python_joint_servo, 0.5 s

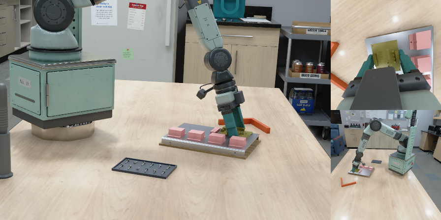R joints -57 59 -10 99 -6 5 34, 386 377 42, 31 15 -94, 44 -90 0, 71. Camera 1439 -890 502, -71 66 -24, 67 74 4
arm.servo_j([-0.993, 1.036, -0.171, 1.720, -0.111, 0.082, 0.588])
arm.gripper.move(0.071)

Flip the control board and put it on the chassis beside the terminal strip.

arm.servo_j([-0.995, 1.035, -0.174, 1.721, -0.111, 0.084, 0.588])
arm.gripper.move(0.082)
